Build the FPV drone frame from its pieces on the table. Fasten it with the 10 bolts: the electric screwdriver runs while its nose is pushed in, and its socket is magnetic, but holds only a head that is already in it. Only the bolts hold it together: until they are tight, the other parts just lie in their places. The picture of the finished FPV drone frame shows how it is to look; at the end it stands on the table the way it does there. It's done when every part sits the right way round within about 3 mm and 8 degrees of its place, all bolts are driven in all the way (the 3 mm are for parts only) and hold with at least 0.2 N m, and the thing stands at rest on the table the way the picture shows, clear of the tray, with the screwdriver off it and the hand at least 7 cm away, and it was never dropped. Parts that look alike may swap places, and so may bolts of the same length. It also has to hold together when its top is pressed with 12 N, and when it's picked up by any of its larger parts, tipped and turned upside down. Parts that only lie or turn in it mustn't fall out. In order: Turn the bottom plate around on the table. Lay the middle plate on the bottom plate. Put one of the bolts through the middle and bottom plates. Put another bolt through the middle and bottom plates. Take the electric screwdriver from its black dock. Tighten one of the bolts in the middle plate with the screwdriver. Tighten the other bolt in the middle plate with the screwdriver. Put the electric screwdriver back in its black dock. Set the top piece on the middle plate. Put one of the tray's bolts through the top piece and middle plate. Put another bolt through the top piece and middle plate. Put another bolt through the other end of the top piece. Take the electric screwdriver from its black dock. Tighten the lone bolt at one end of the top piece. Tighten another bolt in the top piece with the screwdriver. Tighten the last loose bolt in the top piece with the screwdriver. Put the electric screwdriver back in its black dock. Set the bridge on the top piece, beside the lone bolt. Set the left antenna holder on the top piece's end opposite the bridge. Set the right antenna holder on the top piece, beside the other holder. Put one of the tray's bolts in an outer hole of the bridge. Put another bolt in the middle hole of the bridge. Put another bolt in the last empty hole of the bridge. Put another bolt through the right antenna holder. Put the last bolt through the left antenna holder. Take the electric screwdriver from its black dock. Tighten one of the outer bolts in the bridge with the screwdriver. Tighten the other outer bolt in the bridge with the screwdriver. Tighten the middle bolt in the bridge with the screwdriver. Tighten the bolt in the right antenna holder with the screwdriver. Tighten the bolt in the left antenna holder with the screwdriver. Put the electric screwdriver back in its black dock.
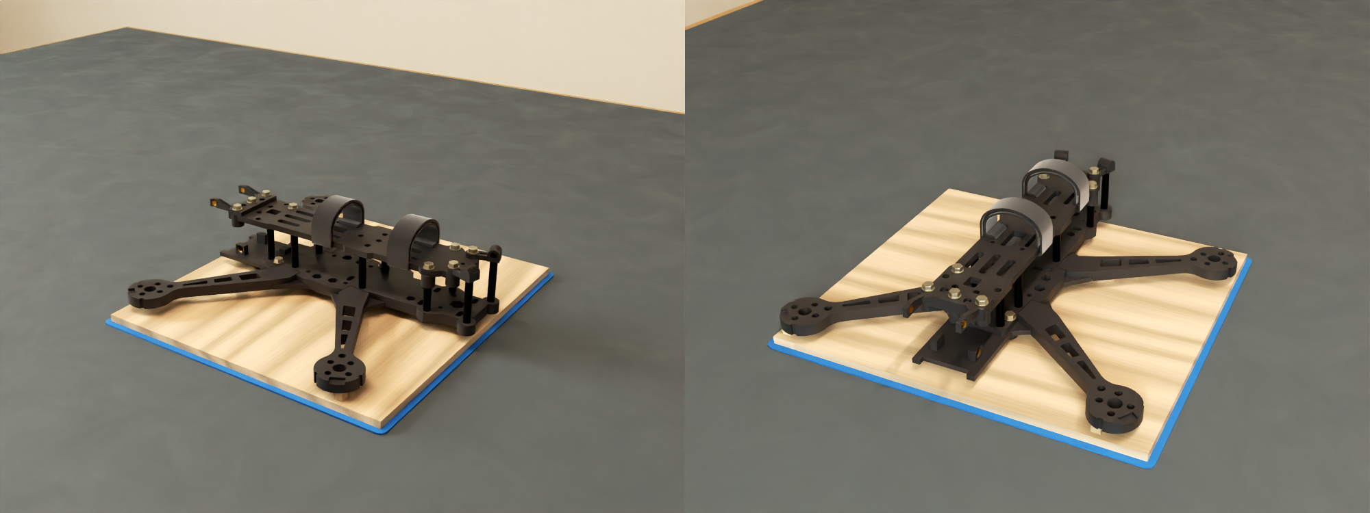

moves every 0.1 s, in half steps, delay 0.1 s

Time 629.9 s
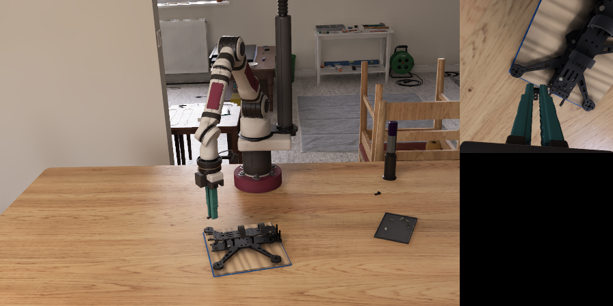C523 R478688580499600501552502415009

R605494494499506497500
R605494498499506497500
R601494503499506497500
R598498508499506497500
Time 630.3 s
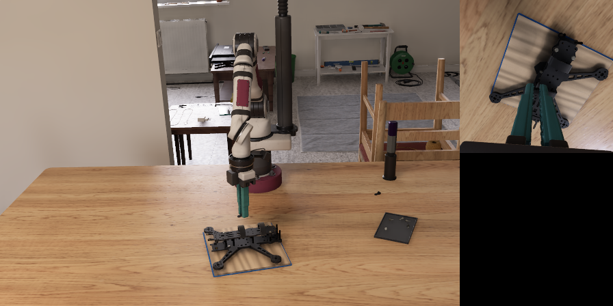C523 R502686578498600501548501412009

R584504511499506497500
R567512509
R546520507501502498500
R525530505501502498500
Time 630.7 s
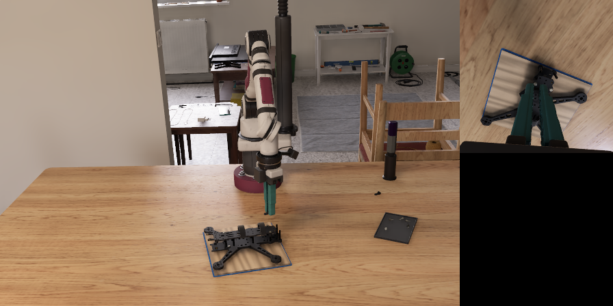C523 R518688580499600501545501411009

R511532502
R502530501
R500524500
R500516500
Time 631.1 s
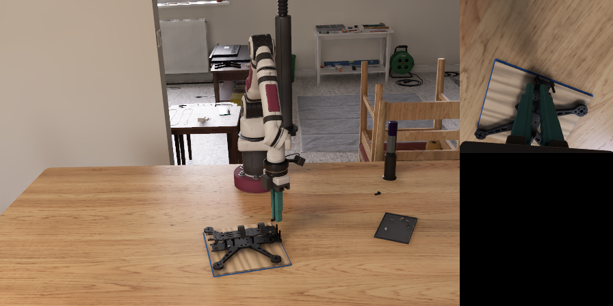C523 R521694581499600501544502410009

R500508500
hold
hold
hold
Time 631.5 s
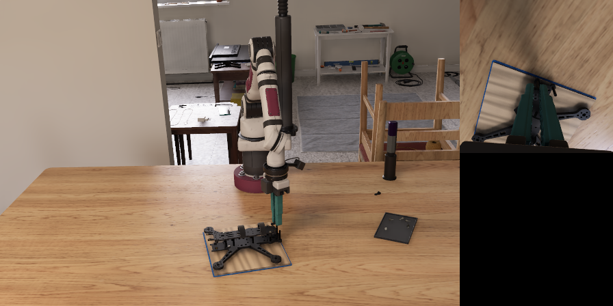C523 R521696581499600501544501410009

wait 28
R501502498500502500500
R501504498
R501504498497500501500
R501504498
hold
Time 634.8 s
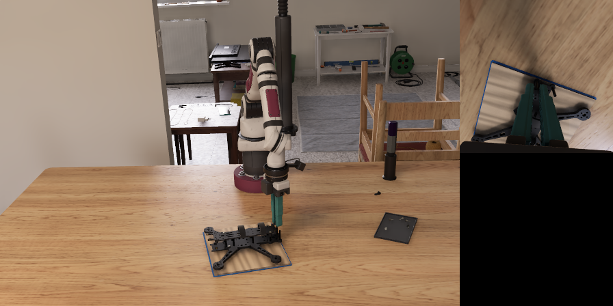C523 R521696580499600500544500410009

R500504500
hold
R500504500
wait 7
R498504499
R498502499
